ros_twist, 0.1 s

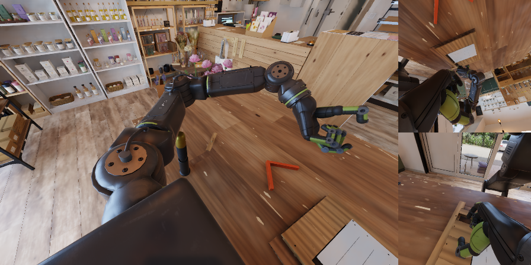R 369 -279 69, -4 -47 -88, -99 12 -1, 32, tips 15 15 109, 16 79 109, 6 43 74, -10 41 66, -21 40 59. L 471 33 328, 13 -96 23, 22 26 94, 31, tips 16 -15 108, 16 -79 109, 6 -44 74, -10 -40 66, -21 -39 59. Base. Head 55 45. Camera 69 67 537, 41 59 -70, 82 -57 0

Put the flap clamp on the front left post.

right_twist: {linear: {x: 0.000, y: 0.000, z: 0.000}, angular: {x: 0.00, y: 0.00, z: 0.00}}
right_gripper: {position: 0.031}
right_thumb: {thumb_x: 0.000, thumb_y: 0.000, thumb_z: 0.000}
right_index: {index_x: 0.000, index_y: 0.000, index_z: 0.000}
right_middle: {middle_x: 0.000, middle_y: 0.000, middle_z: 0.000}
right_ring: {ring_x: 0.000, ring_y: 0.000, ring_z: 0.000}
right_little: {little_x: 0.000, little_y: 0.000, little_z: 0.000}
left_twist: {linear: {x: 0.001, y: 0.021, z: -0.020}, angular: {x: 0.02, y: -0.12, z: -0.09}}
left_gripper: {position: 0.024}
left_thumb: {thumb_x: 0.000, thumb_y: 0.000, thumb_z: 0.000}
left_index: {index_x: 0.000, index_y: 0.000, index_z: 0.000}
left_middle: {middle_x: 0.000, middle_y: 0.000, middle_z: 0.000}
left_ring: {ring_x: 0.000, ring_y: 0.000, ring_z: 0.000}
left_little: {little_x: 0.000, little_y: 0.000, little_z: 0.000}
cmd_vel: {linear: {x: 0.000, y: 0.000}, angular: {z: 0.00}}
head: {pan: 0.00, tilt: 0.00}
